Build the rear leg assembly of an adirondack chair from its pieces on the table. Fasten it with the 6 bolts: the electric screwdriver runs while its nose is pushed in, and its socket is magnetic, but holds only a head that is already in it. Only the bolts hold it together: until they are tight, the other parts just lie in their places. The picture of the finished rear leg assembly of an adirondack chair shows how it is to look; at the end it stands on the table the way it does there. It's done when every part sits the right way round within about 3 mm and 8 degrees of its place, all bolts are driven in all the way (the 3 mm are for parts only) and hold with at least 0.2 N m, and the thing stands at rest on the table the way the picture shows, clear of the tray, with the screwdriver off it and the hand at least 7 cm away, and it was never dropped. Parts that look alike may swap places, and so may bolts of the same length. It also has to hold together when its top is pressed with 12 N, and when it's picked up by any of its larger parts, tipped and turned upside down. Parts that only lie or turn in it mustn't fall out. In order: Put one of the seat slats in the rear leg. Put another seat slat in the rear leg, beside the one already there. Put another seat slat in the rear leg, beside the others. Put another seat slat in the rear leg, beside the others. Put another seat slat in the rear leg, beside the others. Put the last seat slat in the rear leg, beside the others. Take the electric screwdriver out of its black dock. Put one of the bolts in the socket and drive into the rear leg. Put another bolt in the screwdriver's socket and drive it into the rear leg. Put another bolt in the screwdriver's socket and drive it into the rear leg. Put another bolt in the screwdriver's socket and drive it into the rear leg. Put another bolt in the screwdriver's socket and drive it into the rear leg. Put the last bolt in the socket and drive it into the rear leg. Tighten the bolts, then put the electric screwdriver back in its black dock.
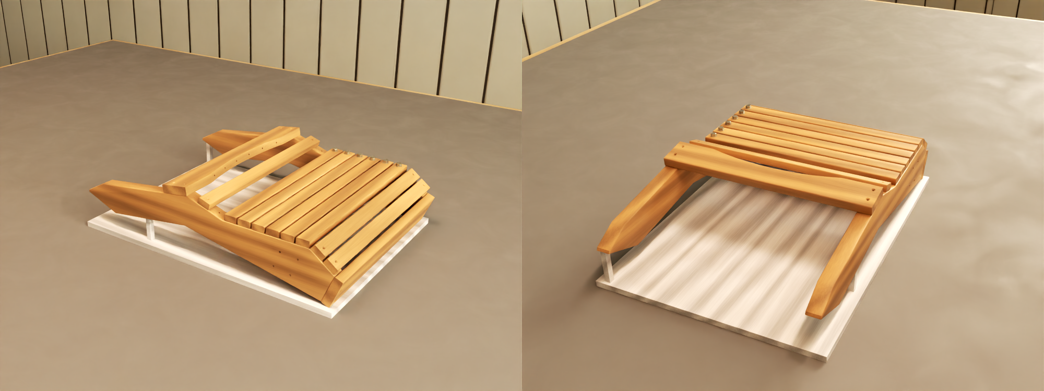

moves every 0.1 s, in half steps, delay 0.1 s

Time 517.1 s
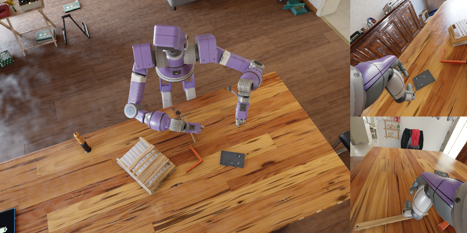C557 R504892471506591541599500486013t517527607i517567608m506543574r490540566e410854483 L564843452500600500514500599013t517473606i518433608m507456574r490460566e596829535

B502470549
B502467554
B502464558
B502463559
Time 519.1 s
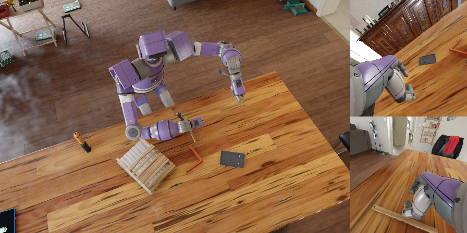C557 R503892480486591539594500533013t517527607i517567608m506543574r490540566e414854446 L565842490501600500466500594013t517473606i518433608m507456574r490460566e555829579

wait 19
R493510498
R476538492
R463564485
R464568487
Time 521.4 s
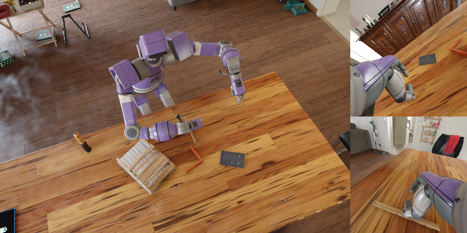C557 R499899478486591539594500533013t517527607i517567608m506543574r490540566e410856447 L565842490501600500466500594013t517473606i518433608m507456574r490460566e555829579

R476556492
R489542497
R497530500
hold
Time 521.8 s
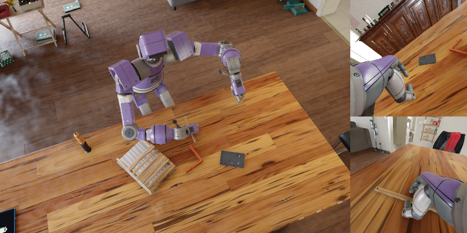C557 R496908477486591539594500533013t517527607i517567608m506543574r490540566e407858449 L565842490501600500466500594013t517473606i518433608m507456574r490460566e555829579

hold
R500500500
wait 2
R500504500
R500508500
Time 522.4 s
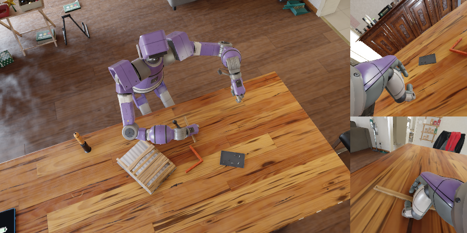C557 R496909477486591539594500533013t517527607i517567608m506543574r490540566e407859450 L565842490501600500466500594013t517473606i518433608m507456574r490460566e555829579

R500510500
R500500500
hold
hold
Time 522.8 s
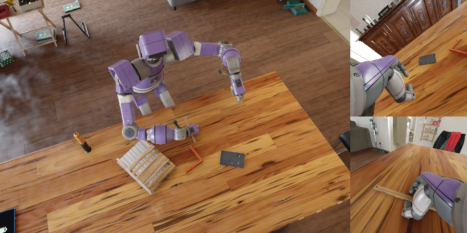C557 R496909477486591539594500533013t517527606i517567608m506543574r490540566e408859450 L565842490501600500466500594013t517473606i518433608m507456574r490460566e555829579

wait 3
Rt500503500i500497500
Rt500505500i501495500
hold
R500502500i501495500
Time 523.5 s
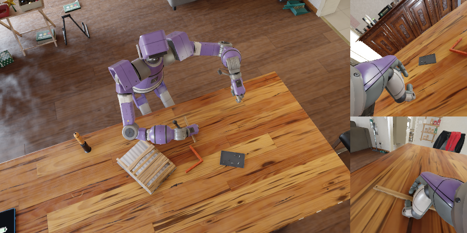C557 R496909477486591539594500533009t517530607i518564608m506543574r490540566e407859450 L565842490501600500466500594013t517473606i518433608m507456574r490460566e555829579

Ri500495500
Rt500502500i500496500
R500502500t500503500
Rt500500499
Rt500501498i501496498m500500499r500500499
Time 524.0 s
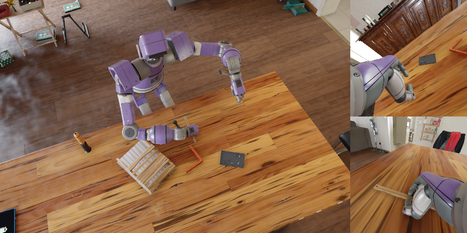C557 R496909477486591539594500533004t518533607i518559608m506543574r490540566e407859450 L565842490501600500466500594013t517473606i518433608m507456574r490460566e555829579

Rt500504497i501494496m500500497r500500497
Rt500507497i501492496
Rm500500497r500500497
Rt501507497m500500497r500500497
Rm500500497
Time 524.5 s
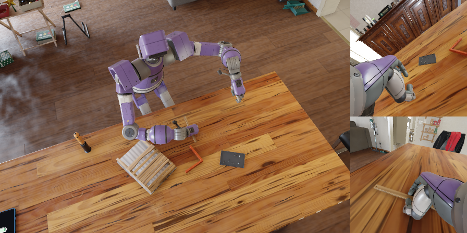C557 R496909477486591539594500533003t518533606i518558608m506543571r490540563e407859450 L565842490501600500466500594013t517473606i518433608m507456574r490460566e555829579

Rm500500497r500500497
Rm500500497r500501497e499522523
Rm500500497
Rm500500497r500501498
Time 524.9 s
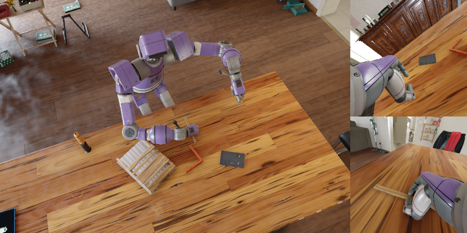C557 R496909477486591539594500533003t518533606i518558608m506543567r490540559e407860452 L565842490501600500466500594013t517473606i518433608m507456574r490460566e555829579

R500502500500500500500m500500497r500501498
Rm500501498
Rr500501499
Rm500501499r500501499
hold
Ri502492496
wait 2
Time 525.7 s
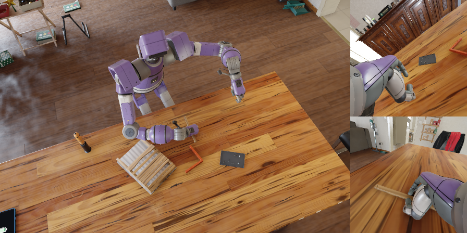C557 R496909477486591540594500533003t518533606i519558608m506545563r490543556e407861453 L565842490501600500466500594013t517473606i518433608m507456574r490460566e555829579

Ri501492496
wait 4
R499498501
R499490501
R499478499500502500500
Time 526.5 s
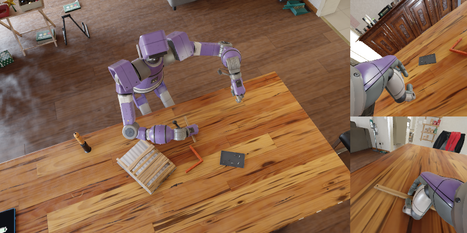C557 R496909477486591540594500533003t518533606i519558608m506545563r490543556e407861453 L565842490501600500466500594013t517473606i518433608m507456574r490460566e555829579

R499464493500506500500t500506497
R492452485501510501500
R479438468503516500500
R468428449503518500500i501493496
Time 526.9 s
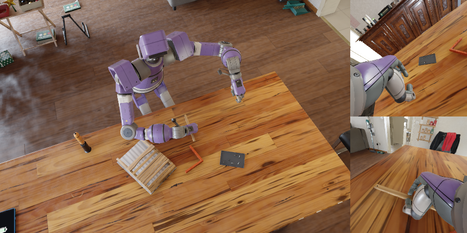C557 R494899474489591541596500527003t518533606i519558608m506545563r490543556e403859450 L565842490501600500466500594013t517473606i518433608m507456574r490460566e555829579

R460424437504520502500
R459426432504522502500
R457432428503524503500
R455442422503524503500
